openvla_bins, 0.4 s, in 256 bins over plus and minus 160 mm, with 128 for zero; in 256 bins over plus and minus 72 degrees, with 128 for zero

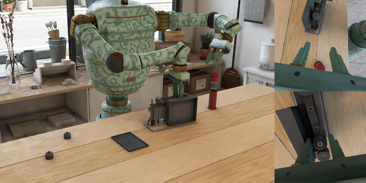R 191 20 1653, -1 95 33, -44 -30 85, 37. L 362 -144 1740, -54 84 -8, -46 -22 86, 46. Base. Camera 680, 1 -95 -32

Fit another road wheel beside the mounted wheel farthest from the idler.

126 109 120 128 128 128 85 128 128 128 128 128 128 106 128 128 128
